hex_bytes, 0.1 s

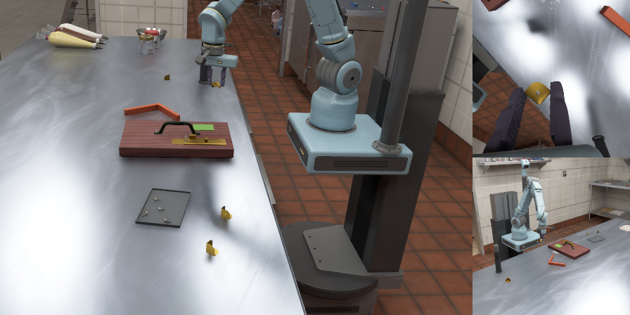R -49 455 1513, -1 100 -1, -99 -1 15, 30. Base. Camera 586, 3 43 90, 100 -7 0

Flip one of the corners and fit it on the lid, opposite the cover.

8777A07FC7FD89B8BBAA4800800800
